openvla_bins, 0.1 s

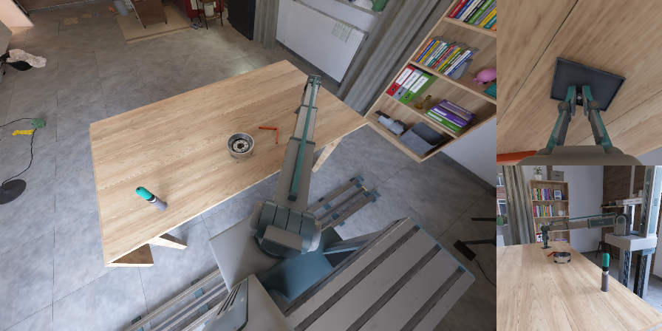R 396 -397 1207, 0 52 86, 96 23 -14, 10. Base. Camera 844, 0 -52 -85

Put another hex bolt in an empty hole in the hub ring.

128 128 128 128 130 131 16 128 128 128
